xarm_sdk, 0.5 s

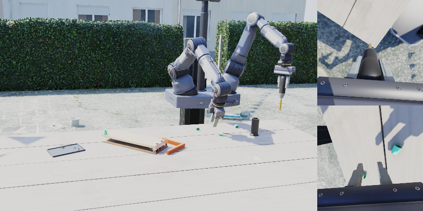R 498 -138 63, -42 4 -91, 90 -9 -42, 31. L 375 371 231, 0 0 -100, -88 -47 0, 36. Base. Camera 1974 -861 538, -94 26 -23, 26 96 2
right.set_servo_cartesian([498.2, -137.7, 62.8, -154.9, 0.0, 84.1])
right.set_gripper_position(242)
left.set_servo_cartesian([374.6, 371.3, 230.7, 179.8, 0.1, -61.9])
left.set_gripper_position(278)
base.move(0.0, 0.0, 0.0)

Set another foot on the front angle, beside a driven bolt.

right.set_servo_cartesian([522.0, -122.7, 54.4, -163.4, 17.5, 74.8])
left.set_servo_cartesian([374.5, 371.4, 231.8, 179.9, 0.2, -61.9])
left.set_gripper_position(152)
base.move(0.0, 0.3, 0.0)
